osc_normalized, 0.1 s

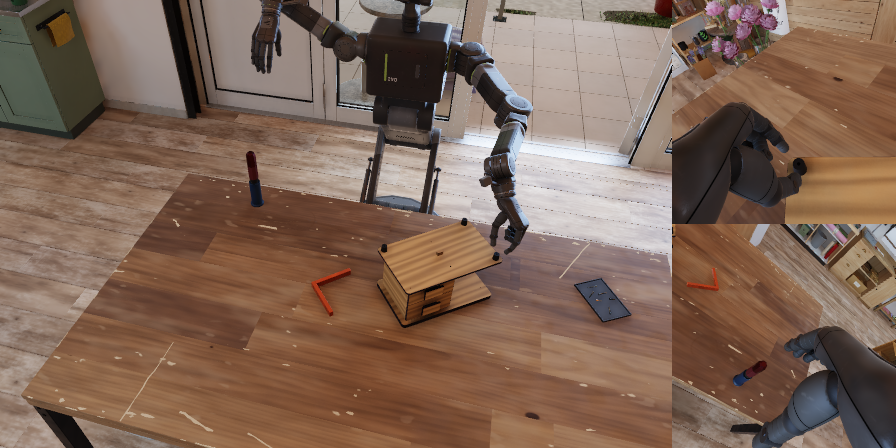R 369 -387 1246, 0 0 -100, 100 0 0, 96, tips 15 -12 123, 21 106 124, 4 106 125, -13 107 122, -28 104 102. L 745 400 968, 36 -21 -91, -50 -86 0, 15, tips 15 -26 124, 15 -68 125, 6 -44 74, -10 -40 66, -21 -39 59. Base. Camera 1896 239 2065, -70 -19 -69, -26 97 -1

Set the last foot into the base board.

[0.000, 0.000, 0.000, 0.000, 0.000, 0.000, -1.00, 0.000, 0.000, 0.000, 0.000, 0.000, 0.000, 0.000, 0.000, 0.000, 0.000, 0.000, 0.000, 0.000, 0.000, 0.000, -0.026, 0.014, 0.064, 0.000, 0.000, 0.000, 0.68, 0.000, 0.000, 0.000, 0.000, 0.000, 0.000, 0.000, 0.000, 0.000, 0.000, 0.000, 0.000, 0.000, 0.000, 0.000, 0.000, 0.000, 0.000]
